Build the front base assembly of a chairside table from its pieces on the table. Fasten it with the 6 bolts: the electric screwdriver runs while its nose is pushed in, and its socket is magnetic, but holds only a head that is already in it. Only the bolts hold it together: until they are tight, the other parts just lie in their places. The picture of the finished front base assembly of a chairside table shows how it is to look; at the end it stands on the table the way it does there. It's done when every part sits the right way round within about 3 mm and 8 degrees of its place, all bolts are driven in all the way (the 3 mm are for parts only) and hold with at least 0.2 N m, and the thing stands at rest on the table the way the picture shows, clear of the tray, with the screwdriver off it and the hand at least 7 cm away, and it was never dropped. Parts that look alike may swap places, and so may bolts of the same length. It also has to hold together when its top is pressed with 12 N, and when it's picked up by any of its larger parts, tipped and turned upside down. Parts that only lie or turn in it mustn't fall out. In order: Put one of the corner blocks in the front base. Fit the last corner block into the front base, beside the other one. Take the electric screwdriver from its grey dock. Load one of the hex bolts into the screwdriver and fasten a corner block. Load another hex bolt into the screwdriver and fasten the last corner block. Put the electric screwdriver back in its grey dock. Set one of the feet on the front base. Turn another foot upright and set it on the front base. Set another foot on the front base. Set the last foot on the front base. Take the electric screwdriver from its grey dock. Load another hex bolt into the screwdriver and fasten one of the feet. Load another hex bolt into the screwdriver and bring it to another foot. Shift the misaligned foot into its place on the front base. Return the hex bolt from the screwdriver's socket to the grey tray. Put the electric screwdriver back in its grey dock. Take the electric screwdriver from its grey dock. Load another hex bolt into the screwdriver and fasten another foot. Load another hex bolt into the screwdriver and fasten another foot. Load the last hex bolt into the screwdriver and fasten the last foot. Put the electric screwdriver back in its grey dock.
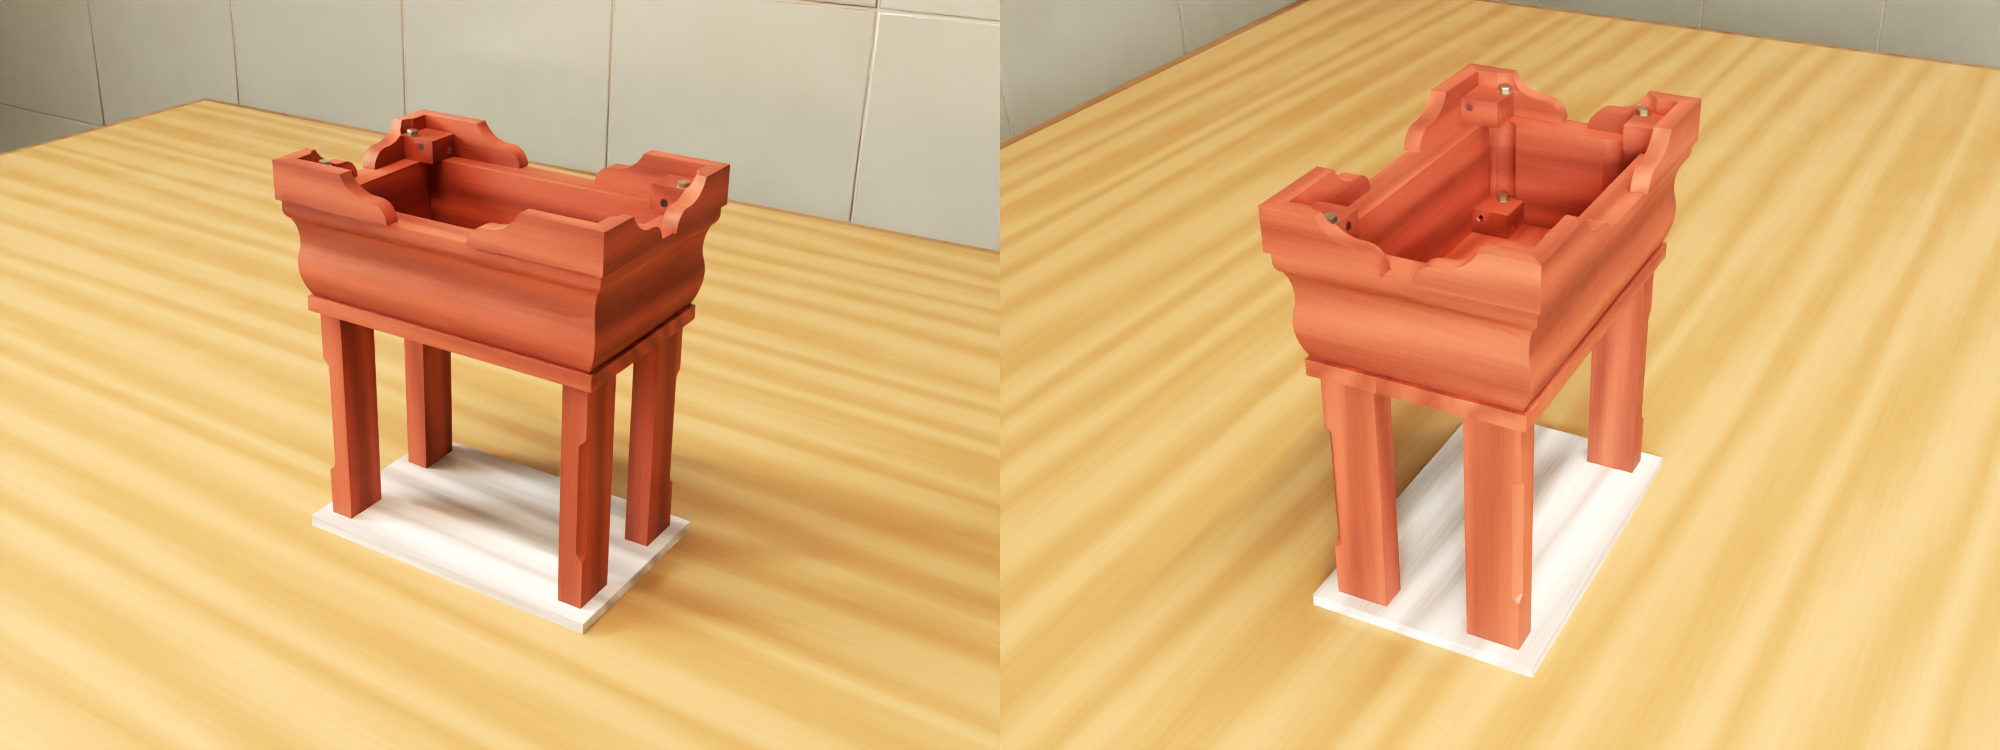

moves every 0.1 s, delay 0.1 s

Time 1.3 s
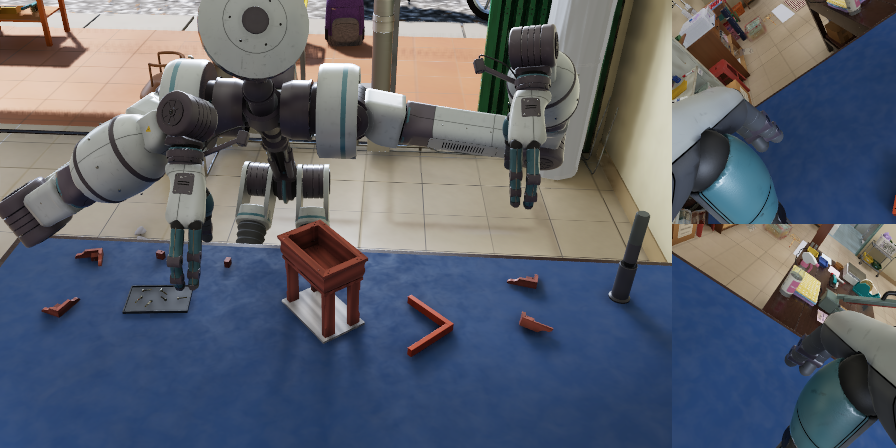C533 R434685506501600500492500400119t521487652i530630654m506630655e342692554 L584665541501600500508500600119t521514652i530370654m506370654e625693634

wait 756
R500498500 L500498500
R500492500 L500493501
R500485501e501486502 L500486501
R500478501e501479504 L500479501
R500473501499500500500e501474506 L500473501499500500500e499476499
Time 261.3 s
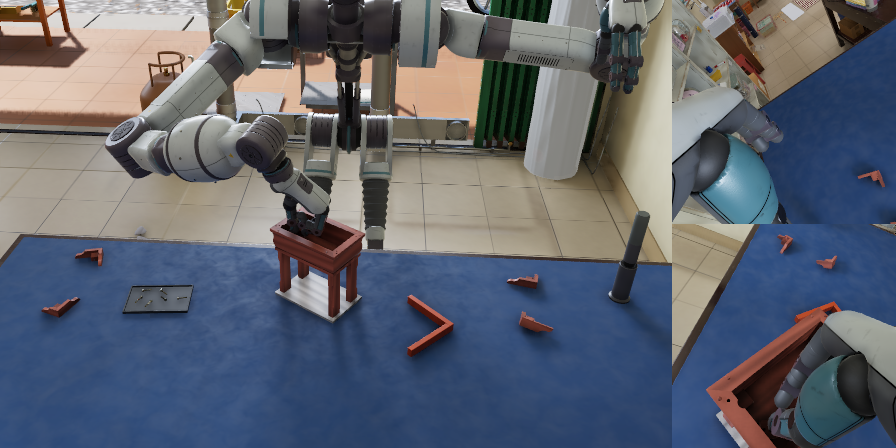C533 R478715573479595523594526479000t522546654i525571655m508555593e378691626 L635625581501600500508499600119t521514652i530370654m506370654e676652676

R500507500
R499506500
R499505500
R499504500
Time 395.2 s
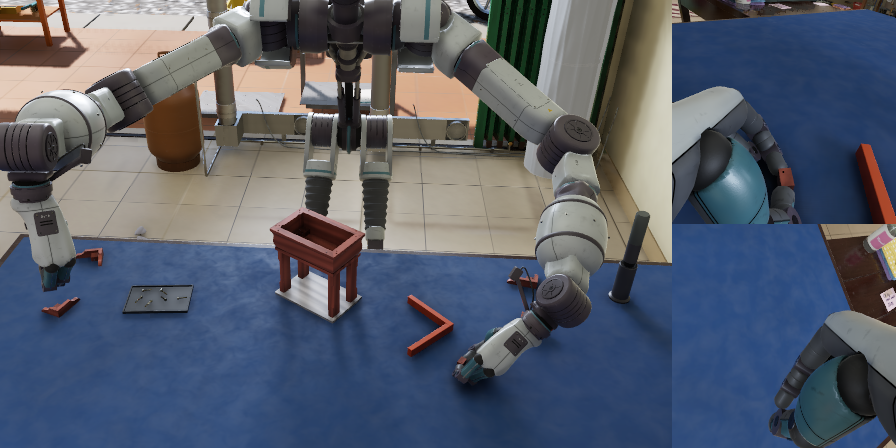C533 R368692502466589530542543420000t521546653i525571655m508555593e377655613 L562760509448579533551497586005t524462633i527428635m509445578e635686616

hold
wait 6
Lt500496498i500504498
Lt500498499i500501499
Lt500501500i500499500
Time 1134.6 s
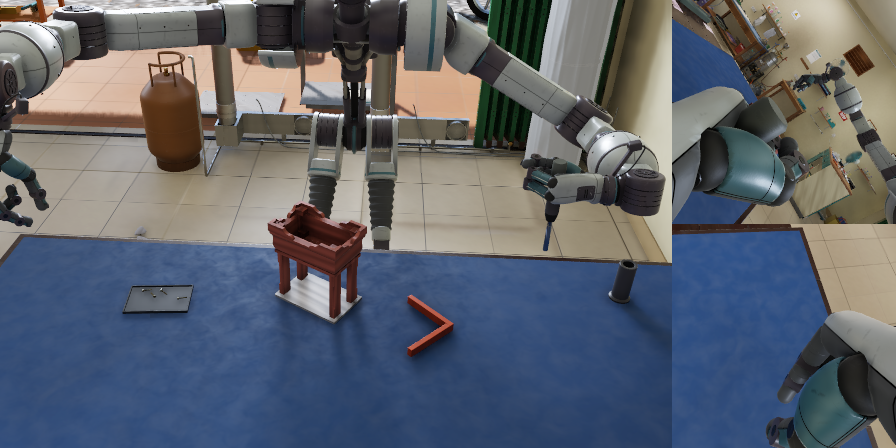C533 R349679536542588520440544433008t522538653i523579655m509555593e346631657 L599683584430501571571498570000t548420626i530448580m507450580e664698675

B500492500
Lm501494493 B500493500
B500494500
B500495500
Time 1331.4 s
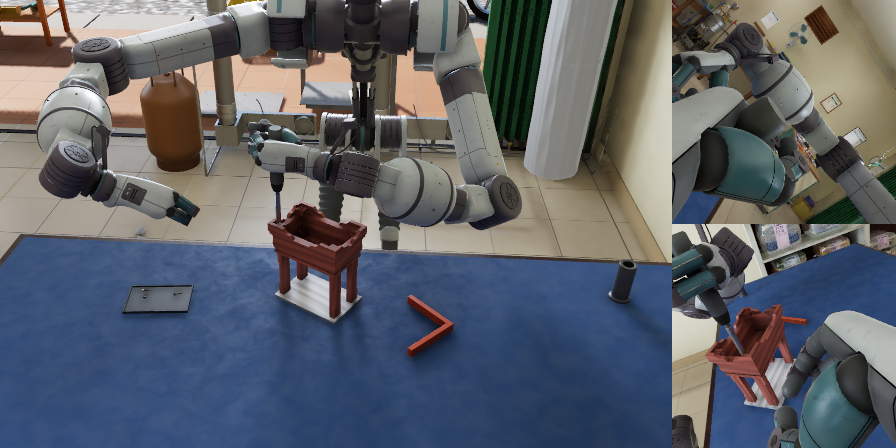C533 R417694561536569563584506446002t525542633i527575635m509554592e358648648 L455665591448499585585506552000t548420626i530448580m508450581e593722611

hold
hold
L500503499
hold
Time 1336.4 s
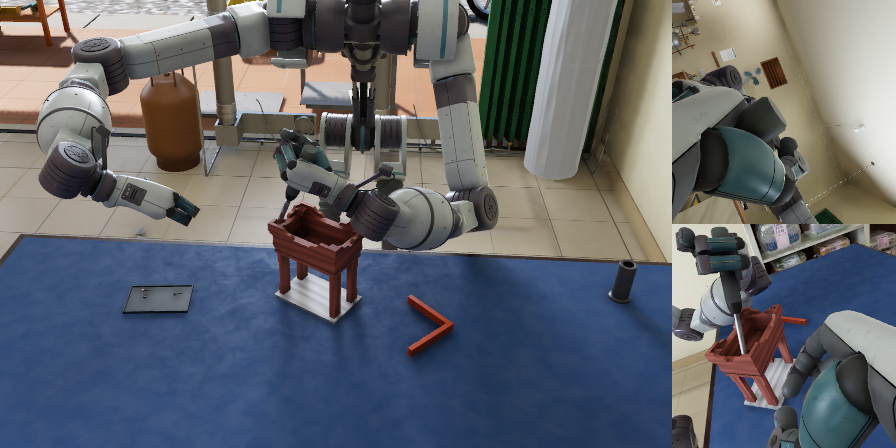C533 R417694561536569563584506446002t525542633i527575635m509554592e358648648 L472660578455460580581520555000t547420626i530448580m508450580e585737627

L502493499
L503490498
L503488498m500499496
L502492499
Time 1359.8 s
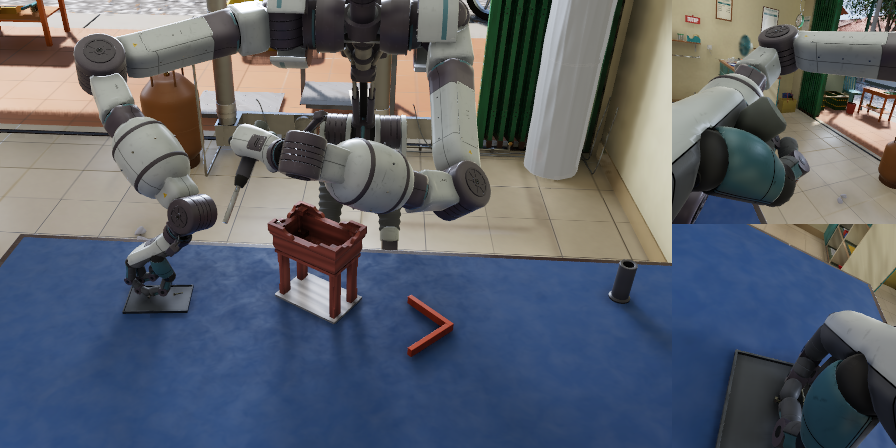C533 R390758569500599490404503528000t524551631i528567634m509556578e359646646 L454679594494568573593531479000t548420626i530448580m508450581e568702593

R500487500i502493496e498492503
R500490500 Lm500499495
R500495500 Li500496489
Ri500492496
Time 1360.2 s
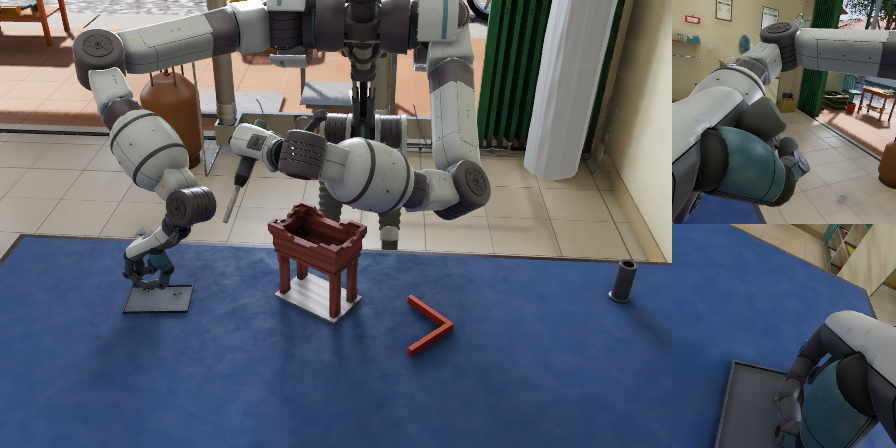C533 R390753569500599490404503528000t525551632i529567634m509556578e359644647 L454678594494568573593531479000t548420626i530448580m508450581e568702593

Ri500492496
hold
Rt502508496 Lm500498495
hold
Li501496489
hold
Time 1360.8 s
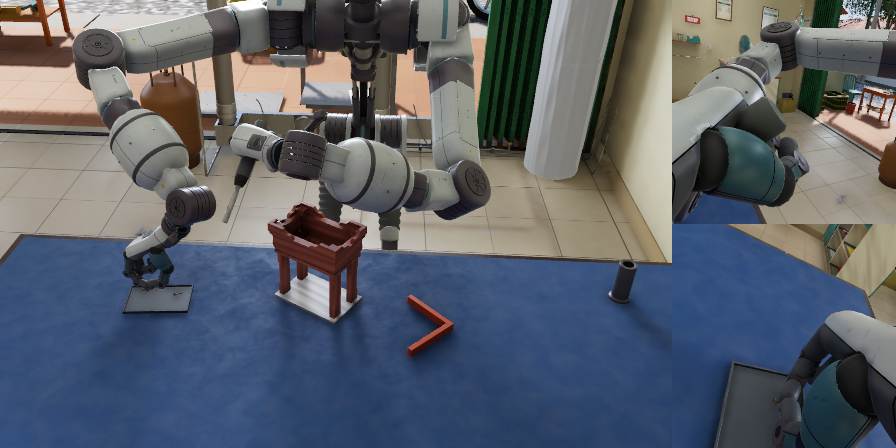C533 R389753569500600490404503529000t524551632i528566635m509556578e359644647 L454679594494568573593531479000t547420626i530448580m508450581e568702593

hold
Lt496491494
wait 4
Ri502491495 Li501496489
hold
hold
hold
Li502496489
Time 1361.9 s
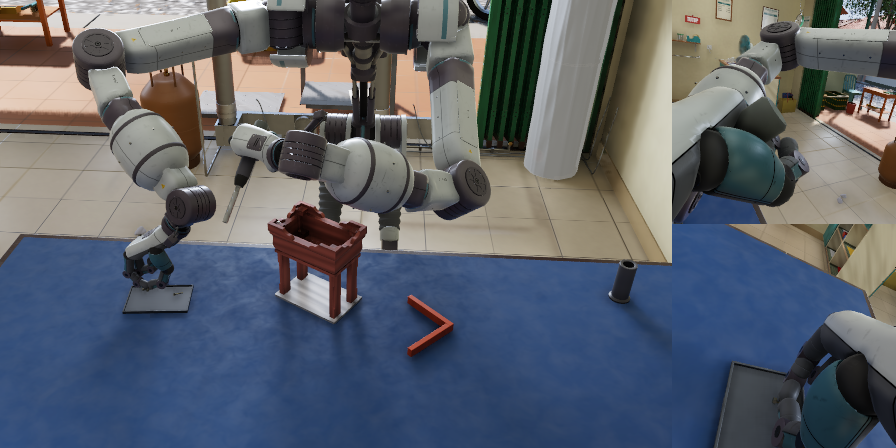C533 R389753569500600490404503529000t524551632i528566635m509556578e359644647 L454679594494568573593531479000t548420626i530448580m508450581e568702593

Lt496491493
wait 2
Rt502508497
hold
Li501496490m499498495
Rt502508496i501491494
hold
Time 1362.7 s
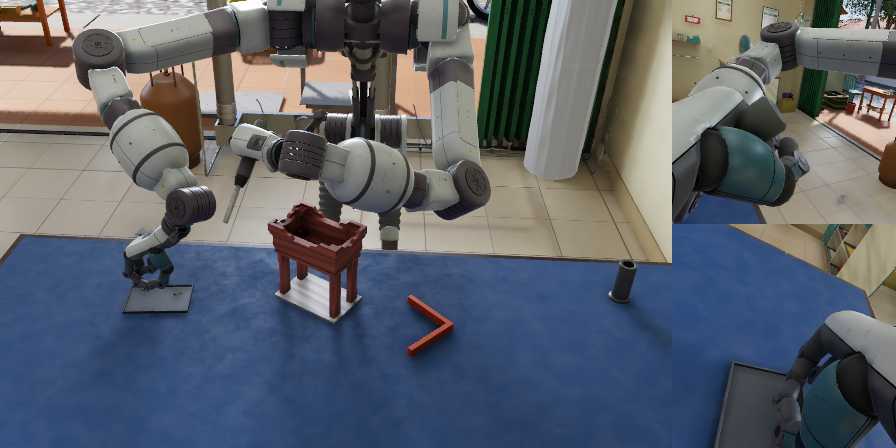C533 R389753569500600490404503529000t524551633i528566635m509556578e359644647 L454679594494568573593531479000t548420626i530448580m507450581e568702593

hold
Lm500498495
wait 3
Lm500498495
hold
hold
Ri502490494
Li501496489
Lm501498495
hold
R500499500
R503492498502498497500
R506484495505495495500 Lm500498495
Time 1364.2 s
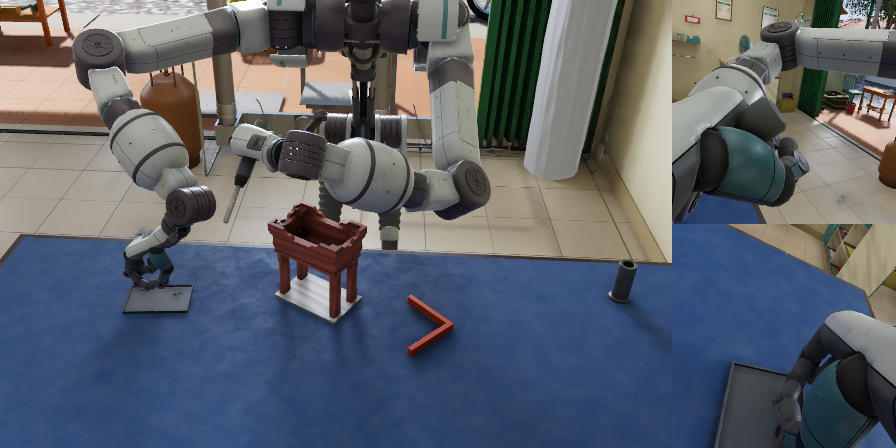C533 R390752569501600491404504528000t524551633i528566635m509556578e358644647 L454679594494568573593531479000t548420626i530448580m508450581e568702593

R508481493508493493500
R508485492509492491500
R508488492509491490500
R508489492509491490500 Li500496489
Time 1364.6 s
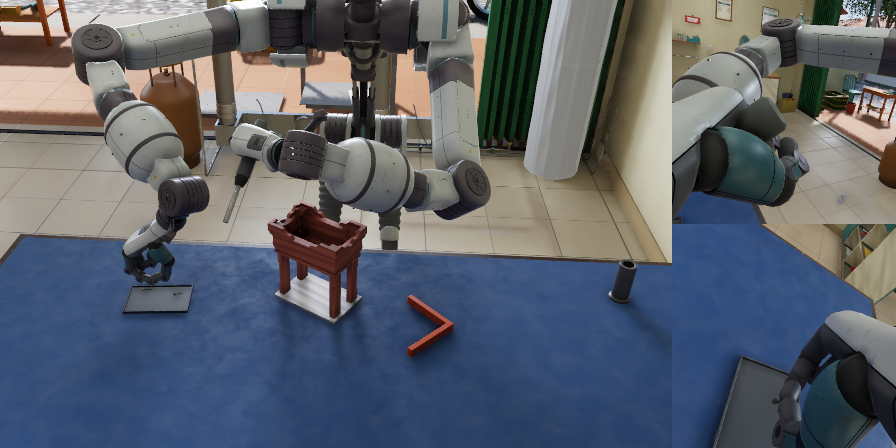C533 R394746566513599503402512518000t524551633i528566635m509556578e358641647 L454679594494568573593531479000t548420626i530448580m508450581e568702593

R508490493509491490500
R507491494509491490500i502490493e502493495 Lm500498495
R507492495508491490500
R508492494507490490500
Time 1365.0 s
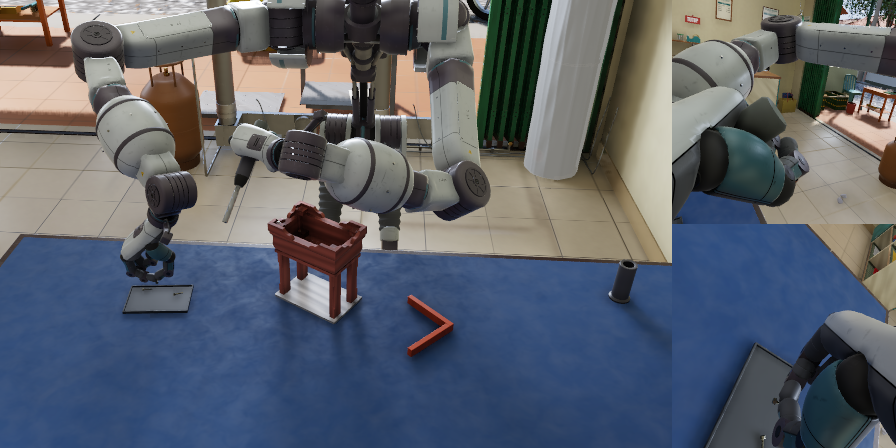C533 R397743565525595518403524507000t524551633i528566635m509556578e359639645 L454679594495568573593531479000t547420626i530447580m508450581e568704593

R507491493507490489500 Li501496489m500498495
R507493494507490489500
R506493494507490489500
R506493493506489488500
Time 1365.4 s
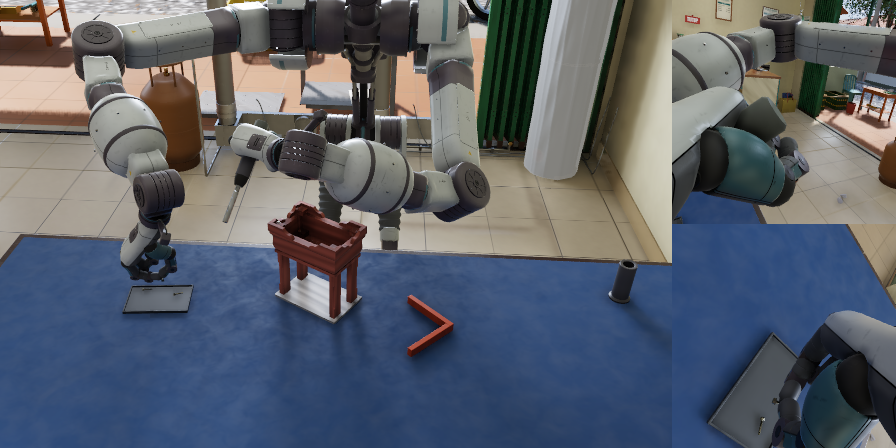C533 R401739562536588531408539496000t524551633i528566635m509556578e360639644 L454679594495568573593531479000t547420626i530448580m508450581e568703593

R506493493506489488500
R507494494506488487500
R508493494506488487500
R507494494505488486500t503508497e505501493
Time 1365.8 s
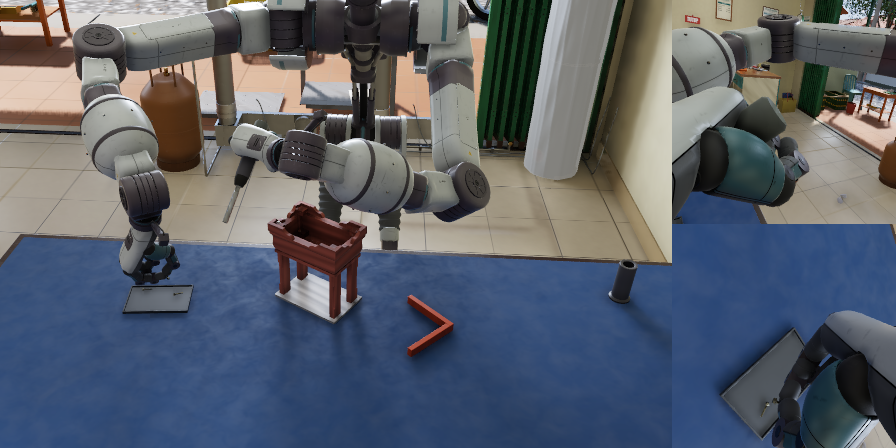C533 R404736560544578545418555486000t524551633i528566635m509556578e362640641 L454679594495568573593531479000t547420626i530448580m508450581e568703593

R507494494505488485500 Li501496489
R508493493504487485500
R509495495504487484500t502506497i502491494
R509493494503487484500t501504498i501494496m500500502
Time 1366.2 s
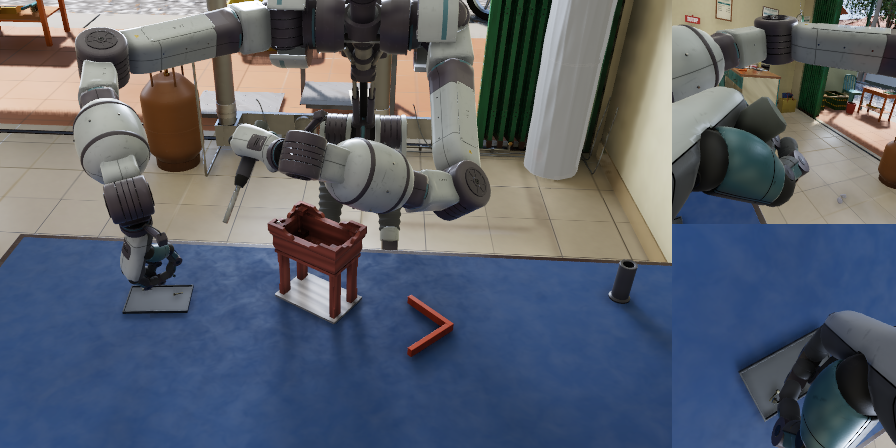C533 R408733558550564558435572476000t524551633i528566635m509556578e364641638 L454679594495568573593531479000t547420626i530448580m508450581e568703593

R508492494502487483500t501502499i501497498m500499504 Lm499498495
R508493494502486483500m500499505 Lt496491493i502496489
R508493494501487483500m500499505
R509493493500487482500e508507490 Lm500498495
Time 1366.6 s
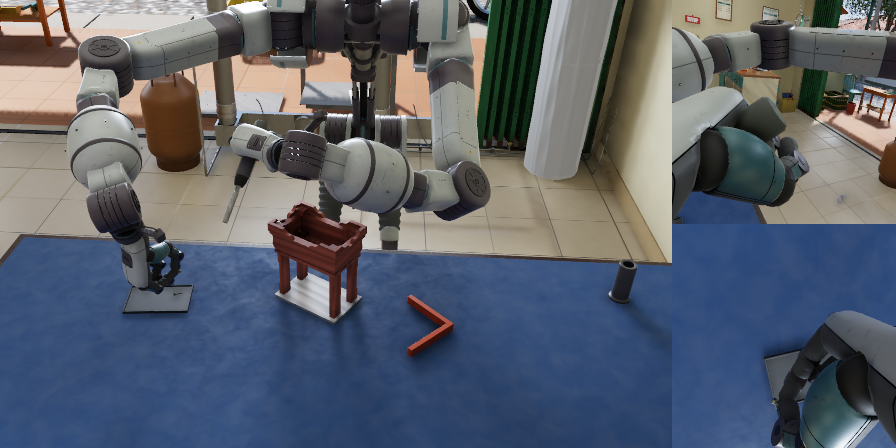C533 R411729556551551570459585467000t525551633i528566635m509554584e367645634 L454679594495568573593531479000t548420626i530448580m507450581e568703593

R509494493499487482500m500500503
R510493493499487482500
R510494494499488482500
R509492494498489482500
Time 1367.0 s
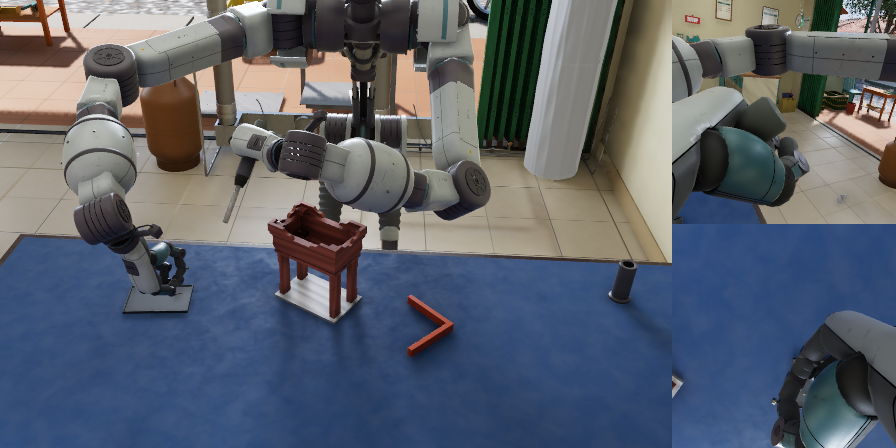C533 R415726554548540578489591461000t525551633i528566635m509554586e370649630 L454679594495568573593531479000t548420626i530448580m507450581e568702593

R509493494497489482500 Li501496490m500498495
R509492495496489482500
R509493495496489481500
R509492494495489481500e510509490
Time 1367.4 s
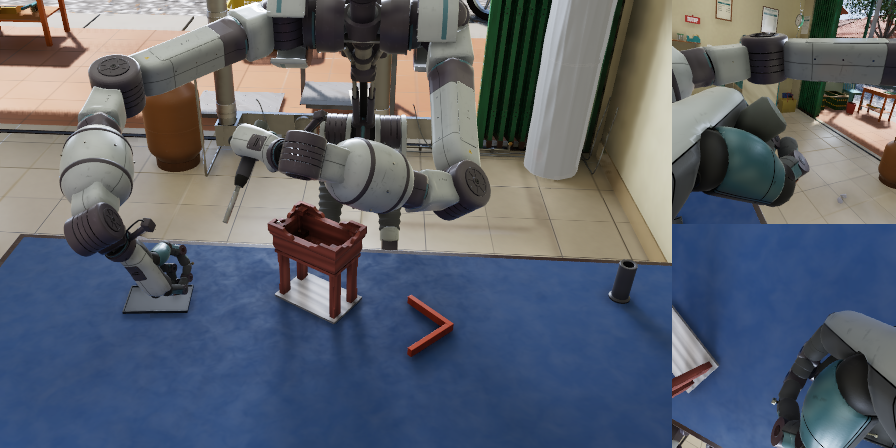C533 R418722552544533583518588456000t525551633i528566635m509554586e374654627 L454679594495568573593531479000t548420625i530448580m507450581e568702593

R510492494495489482500
R510490494494490482500
R511491495494491481500 Lm501498495
R510492496493492481500
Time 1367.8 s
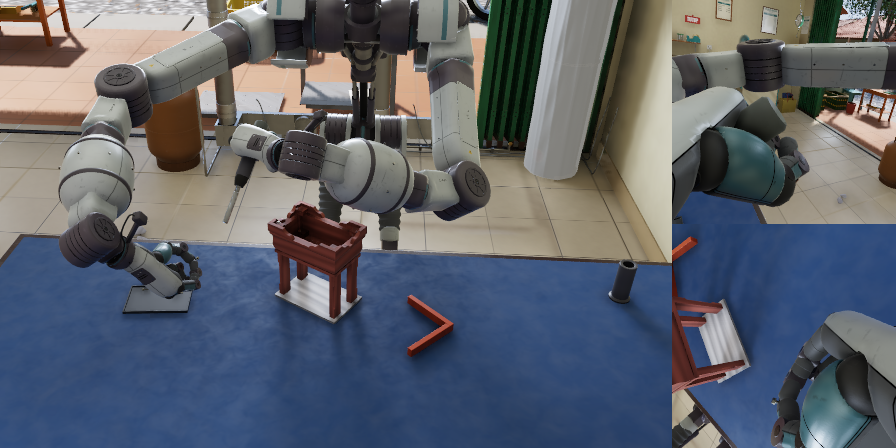C533 R422719549540530587547575453000t525551633i528566635m509554586e378658623 L454679594495568573593531479000t548420625i530448580m508450581e568702593

R511491495492492481500
R511490495492492481500
R511489494491493481500 Lm500498495
R511489494491493482500e509508493 Li501496489
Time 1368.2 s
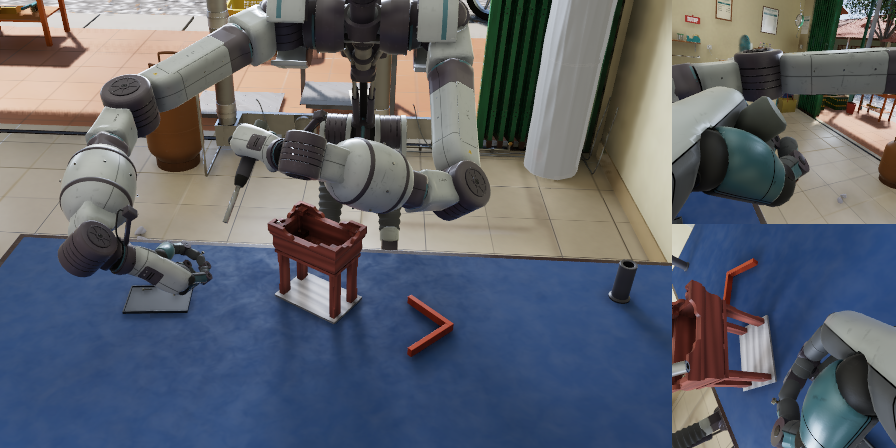C533 R426715547537531587569554452000t525551633i528566635m509554586e381663621 L454679594495568573593531479000t548420625i530448580m508450581e568702593

R512488494491494482500
R512487494490494482500
R512486494489495481500
R514485493489496482500
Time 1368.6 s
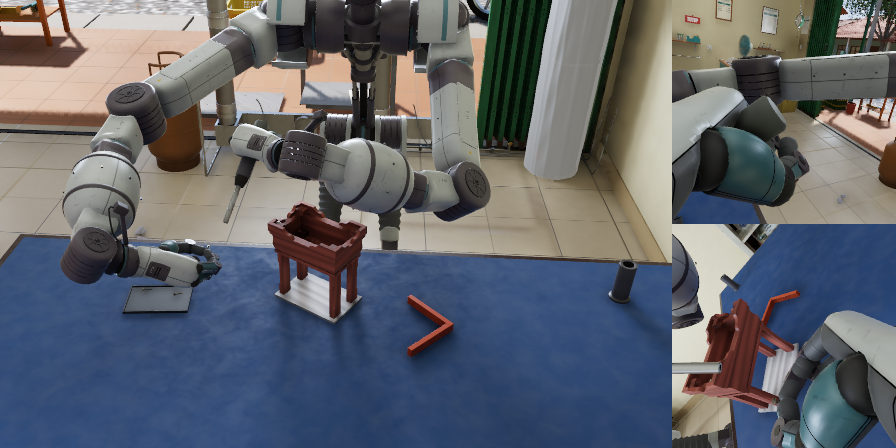C533 R431709544538535586584526452000t525551633i528566635m509554586e385667618 L454678594495568573593531479000t548420625i530448580m508450581e568703593

R515485493490497483500
R514485493491498485500e508504495 Lm499498495
R509491496495499491500
R504496499 Li500496489
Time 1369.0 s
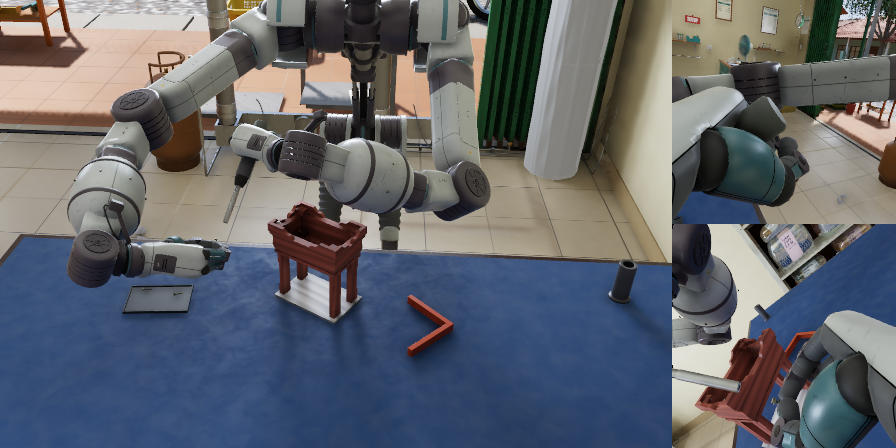C533 R436704541542538582588503453000t525551633i528566635m509554586e387669617 L454678594494568573593531479000t548420625i530448580m507450581e568702593

hold
Lm500498495
hold
Li501496489
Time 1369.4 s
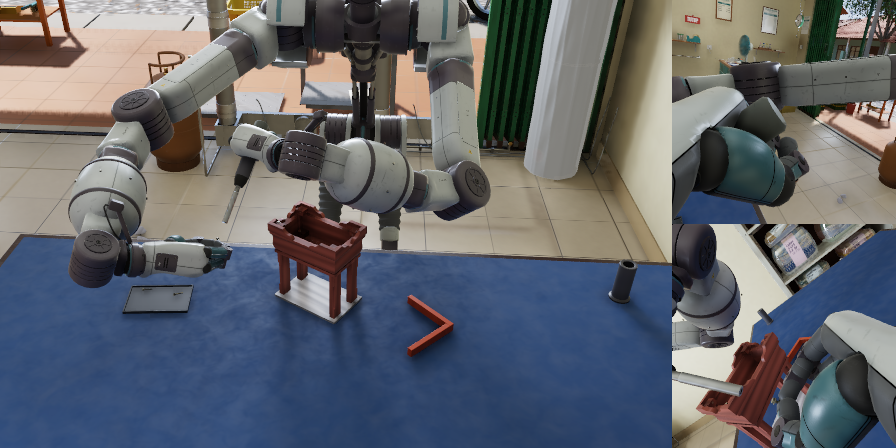C533 R437704541543538582588503453000t525551633i528566635m509554586e387669617 L454679594494568573593531479000t547420625i530448580m508450580e568702593

hold
hold
R500500500 Lm501498495
hold
Li501496489
hold
hold
hold
hold
Li502496489m500498495
hold
hold
hold
hold
hold
Li501496489
Lm499498495
hold
hold
hold
hold
hold
Lt496491494m500498495
hold
hold
hold
Li501496489
Lm501498495
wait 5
Lm500498495
Li500496490
hold
hold
Lm500499495
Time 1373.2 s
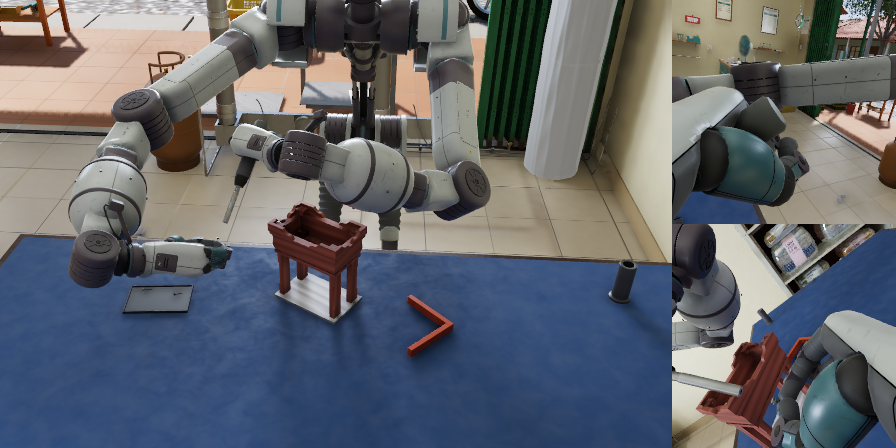C533 R437704541543538582588503453000t525551633i528566635m509554586e387669617 L454679594494568573593531479000t547420626i530448580m508450580e568702593

hold
Li501496489
hold
Lm500498495
hold
hold
hold
hold
Li501496489
hold
hold
hold
hold
Li502496489
hold
hold
hold
Lt495491493
hold
hold
Li501496490
Lm499498496
hold
hold
hold
Lm500498495
hold
hold
Li501496489
Lt496492493m500498495
hold
Lm501498495
hold
hold
hold
Lm500498495
hold
Lt496492494
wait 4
Lt496492495
hold
Lm499498495
hold
L499500499
R499499499501502501500 L494505496498498500500m500498495
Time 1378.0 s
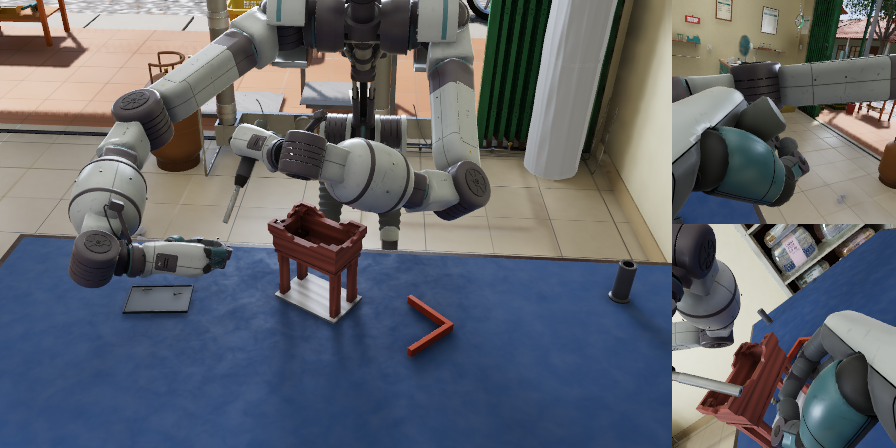C533 R437704541543538582588503453000t525551633i528566635m509554586e387669617 L454679594494568573593531479000t547420626i530448580m507450581e568702593

R499499499502503503500 L488510493498496499500
R499499499501503502500 L486512491498496499500
L487510491498497500500
L493505494
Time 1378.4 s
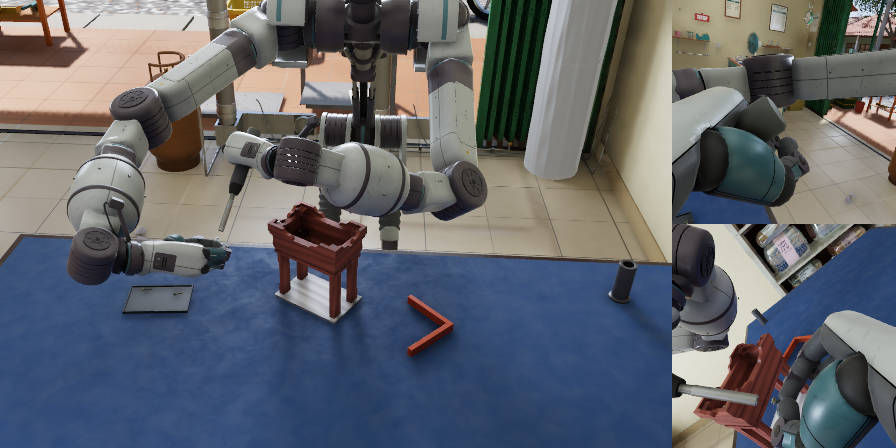C533 R436704541545537581586506450000t525551633i528566635m509554586e386668618 L448683591492569572594530482000t547420626i530448580m507450581e566703593

R500500500 L497502498499499500500
L500499500499499500500
hold
Lt497491494
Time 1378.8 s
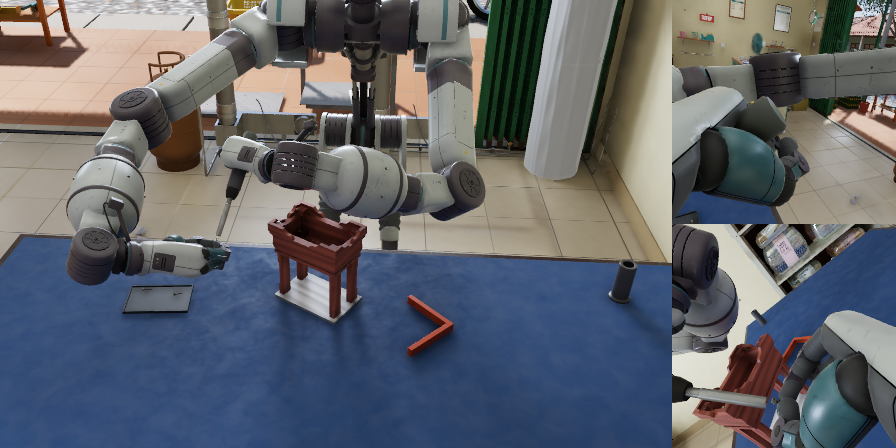C533 R436704541545537581586506450000t525551633i528566635m509554586e386668618 L448684590491569572594530484000t547420626i530448580m507450581e565703594

Rt500502499 Li500496490m501498495
hold
hold
hold
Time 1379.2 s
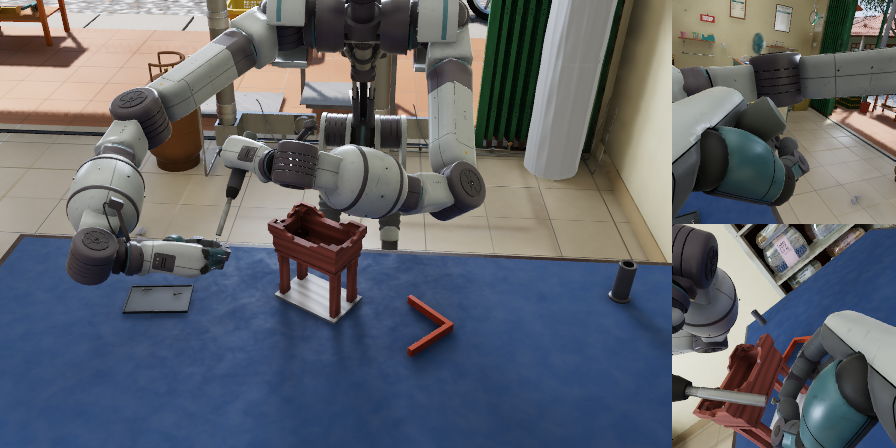C533 R436704541545537581586506450000t525551633i528566635m509554586e386668618 L448684590491569572594530484000t548420626i530448580m507450580e565703594

hold
Li501496489
hold
Lm500498495
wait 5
Lt496492494
Lm499499495
hold
hold
Li501496489
Lm500498495
hold
hold
Lt496492493
Li502497489m501498495
hold
hold
hold
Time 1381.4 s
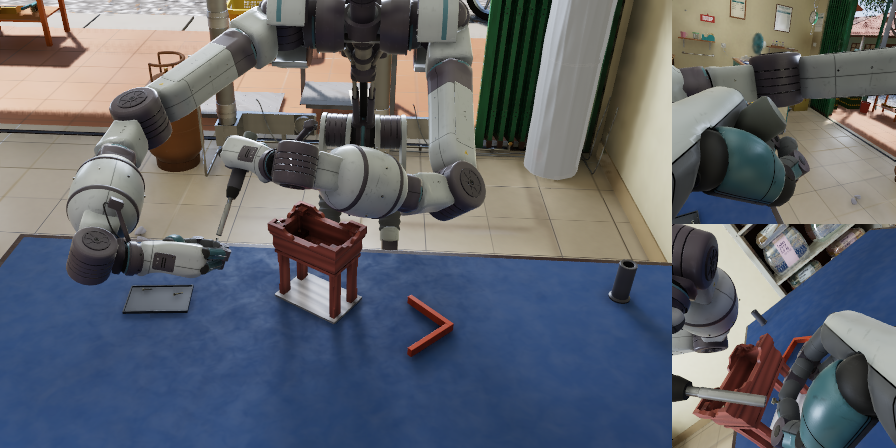C533 R436704541545537581586506450000t525551633i528566635m509554586e386668618 L448684590491569572594530484000t548420626i530448580m507450580e565703594

Li501496490
Lt496492494m500498495
hold
hold
Lt496492495
hold
hold
Lm499498495
hold
Lt496491494i501496490
Lm500498495
hold
hold
hold
hold
Li500496490
hold
hold
hold
Li501496490
hold
Lm501498495
hold
hold
Li501496490
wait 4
Lm500498496
hold
R501499501501500500500
R501498502502499499500
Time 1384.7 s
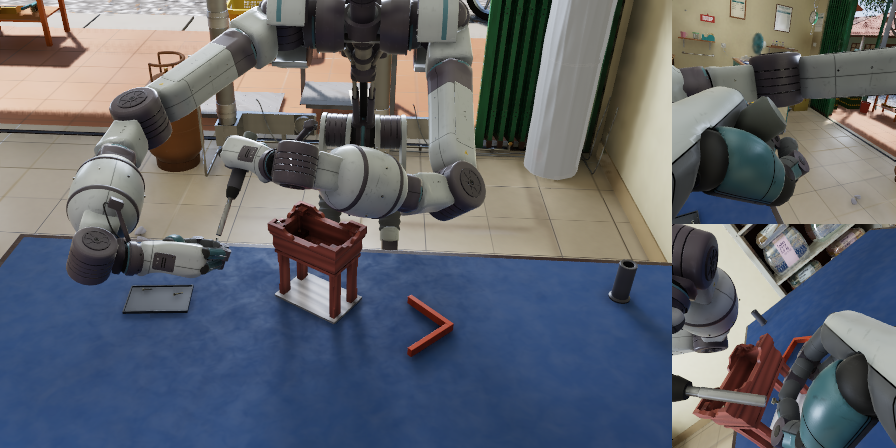C533 R436704541545537582586506450000t525551633i528566635m509554586e386668618 L448684590491569572594530484000t548420626i530448580m508450581e565703594

R501499503
R500499502 Li502496490
R500499501 Lm499498495
R500498501
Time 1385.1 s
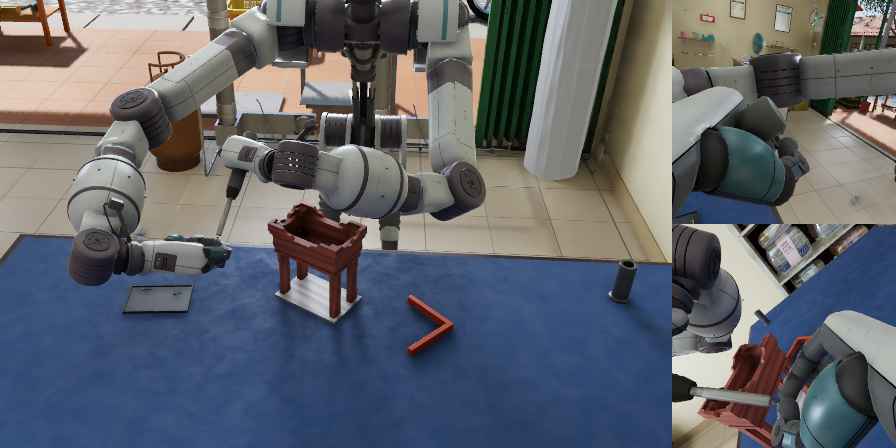C533 R436703542544535582587506451000t525551633i528566635m509554586e386669618 L448684590491569572594530484000t548420626i530448580m508450581e565703594

R501499501
R501499502 Lm500498495
R501500502 Li501496490
R500501502
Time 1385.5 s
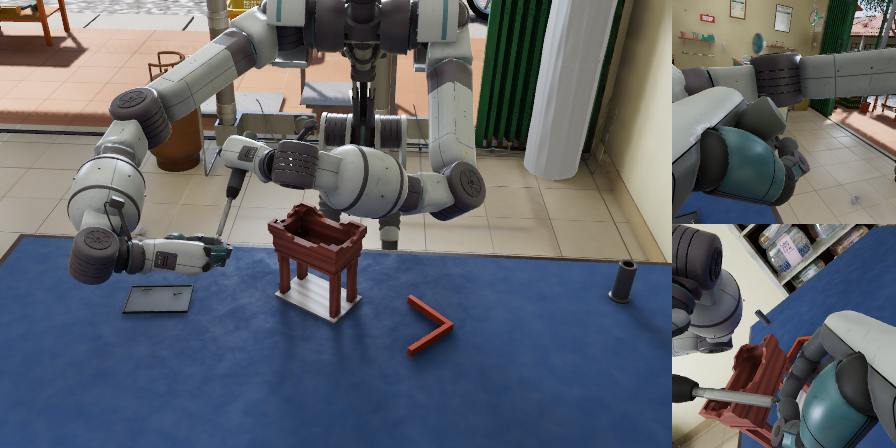C533 R437703542544536582587506451000t525551633i528566635m509554586e385669619 L448684590491569572594530484000t548420626i530448580m507450581e566703594

R500501502
R500501502
R500500502496500501500
R500499501491500503500 Lt496491493
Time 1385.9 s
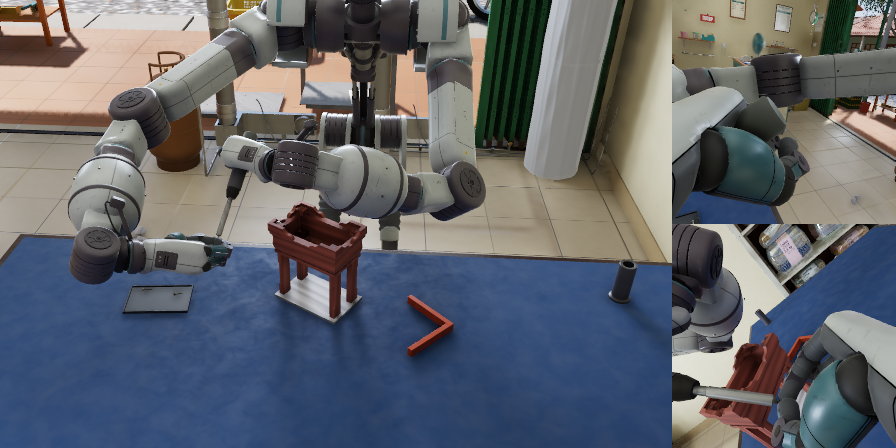C533 R437704543544537582587506451000t525551633i528566635m509554586e384669619 L448684590491569572594530484000t548420626i530448580m507450581e566703594

R500497500488500504500
R500497500488500504500
R500497500488500504500e488489508
R500497499489500504500
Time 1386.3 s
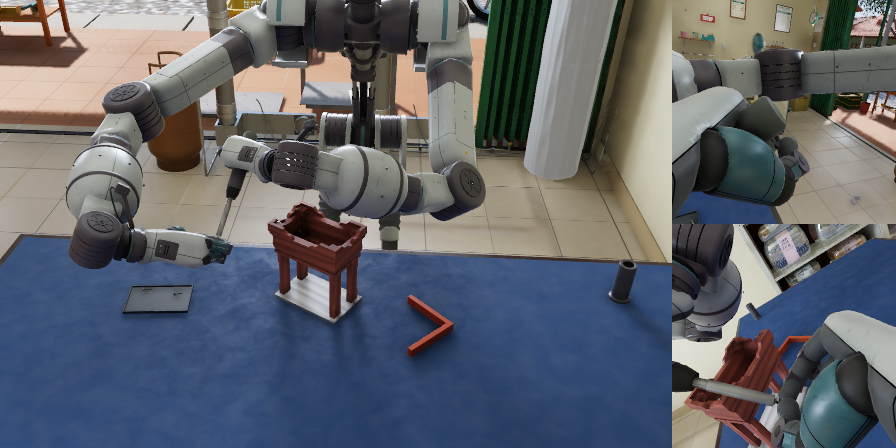C533 R437703542541552575587503450000t525551633i528566635m509554586e380665623 L448684590491568572594530484000t548420626i530448580m507450581e565703594

R500497500489499504500
R500497500491500503500 Li501496490
R500497499493500502500
R499498499496500501500
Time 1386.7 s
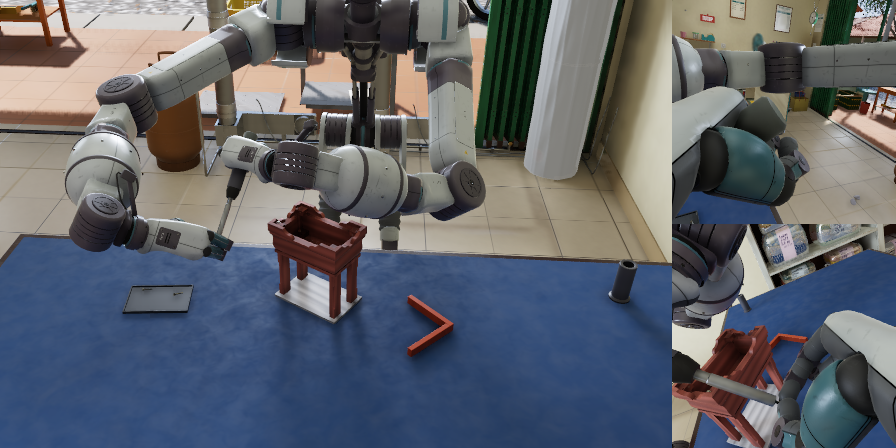C533 R437702542538563567587500451000t524551633i528566635m509554586e377663625 L448684590491569572594530484000t548420626i530448580m507450581e565703594

R499499500498500501500 Lm501498495
hold
hold
hold
Li500496490
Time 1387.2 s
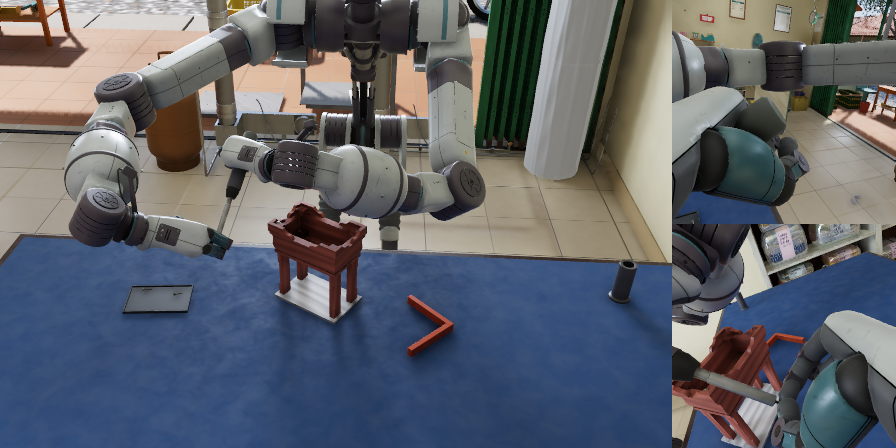C533 R436702542537565566587500451000t524551633i528566635m509554586e376662626 L448684590491569572594530483000t548420626i530448580m508450581e565703594

hold
Lm500499495
hold
Rt501502499
Lm500498495
Li501496490
hold
hold
Lt496492493
hold
hold
Lt496492494
Lm499499495
Li501496490
hold
hold
Lt496492495i502496490m500498495
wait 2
Lm500498495
hold
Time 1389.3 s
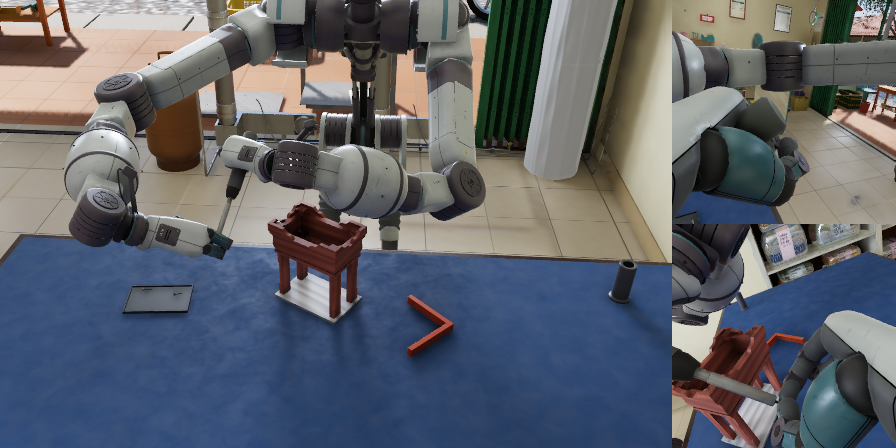C533 R436702542537565566587500451000t525551633i528566635m509554586e376662626 L448684590491569572594530483000t548420626i530448580m508450580e565703594

Lm501498495
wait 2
Li501496490
hold
Lm500498495
R500501500i500498499
Rt500501500i500499500
Rt500499500i500501500
hold
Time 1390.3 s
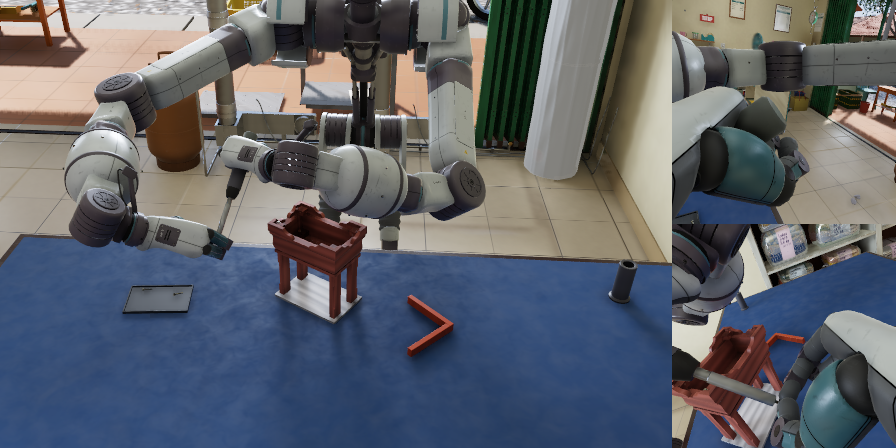C533 R436703542537565566587500451000t525551633i528566635m509554586e376663626 L448684590491569572594530483000t548420626i530448580m508450581e565703594

Rt500498500i500502500
Rt500498500 Lm499498495
Rt500496500i500504500
Rt500493500i499506500m500500502
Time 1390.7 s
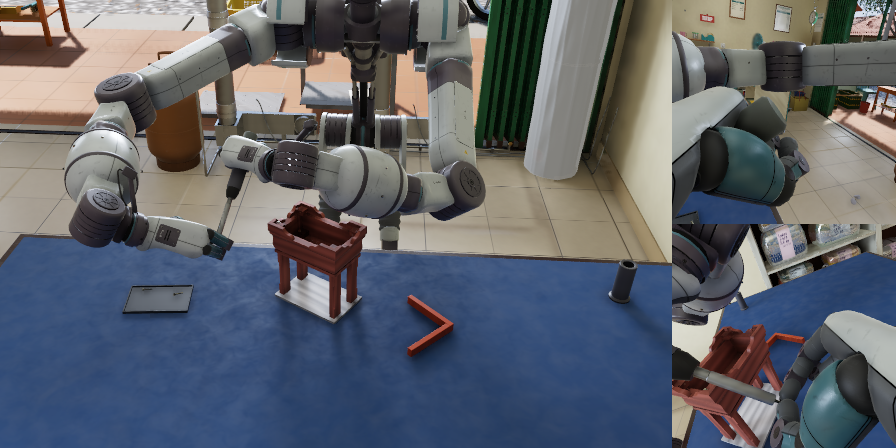C533 R436703542537565566587500451000t525549633i528568635m509554586e376663626 L448684590491569572594530484000t548420626i530448580m507450580e565703594

Ri499506500m500500504
Rm500500505 Li501496490m500498495
Rt499498500
Rm500500502 Lt496491494
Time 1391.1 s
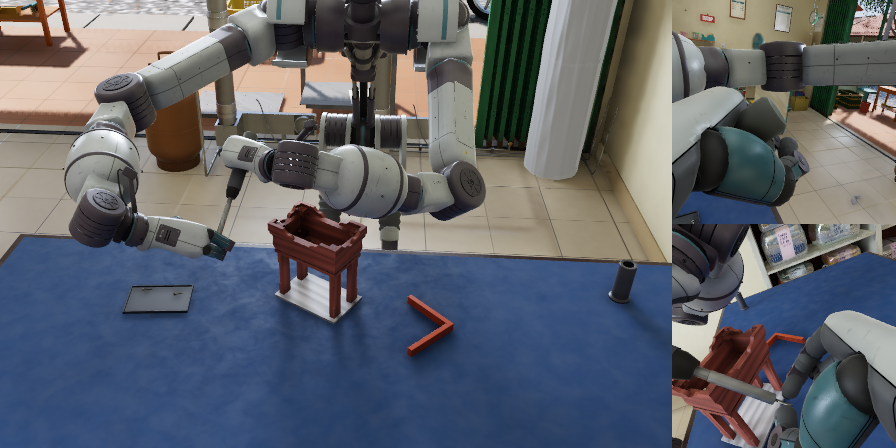C533 R436703542537565566587500451001t525543633i527575635m509554591e376663626 L448684590491569572594530484000t547420626i530448580m507450580e565703594

R500499499
R498496496m500500501
R496494492
R494493490 Lm501498495
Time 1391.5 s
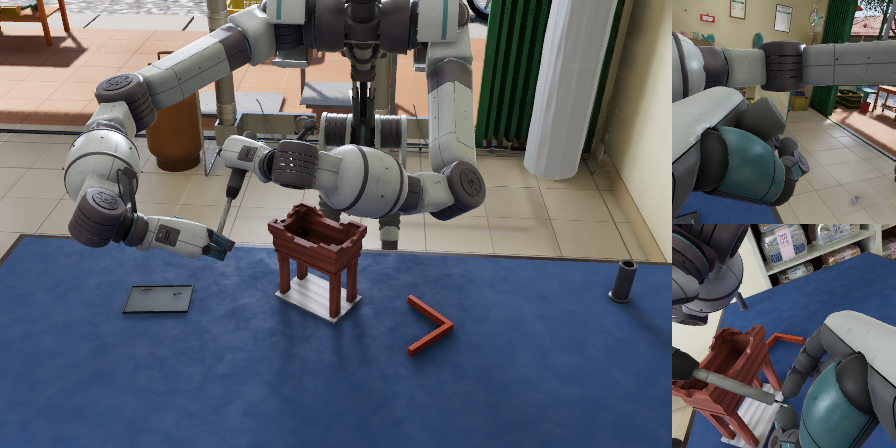C533 R436702541537565566587500451002t524542633i527575635m509554592e377662624 L448684590491569572594530484000t548420626i530448580m507450580e565703594

R495494490 L503497501500499500500
L509489504504496500500
R499498502 L516480506509492500500
R498497515500500501500e485496514 L523474506517487501500m500498495
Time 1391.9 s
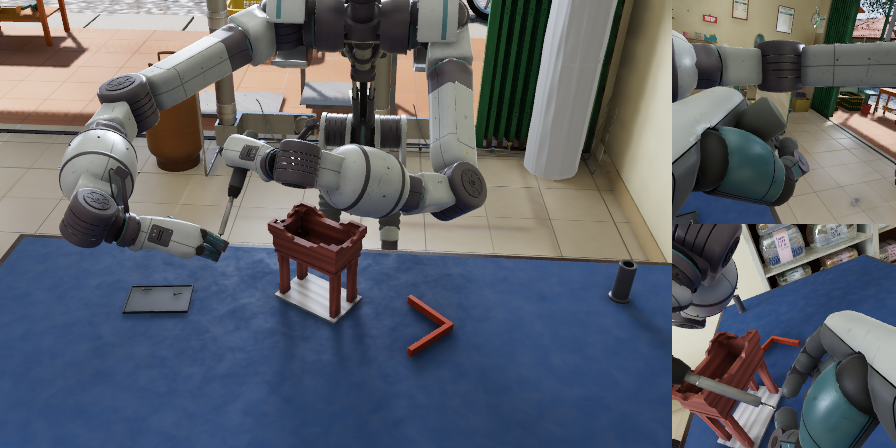C533 R434700537537565566587500451002t524542633i527575635m509554593e379661623 L450681591488566575595530488000t548420626i530448580m508450580e570705595

R496495528499501502500 L525472505523484501500
R494493542499501502500 L525474504527484501500
R492490548499501503500e463492546 L523474504528485502500
R491492550499501503500 L523479505529486503500t495491493e533528531
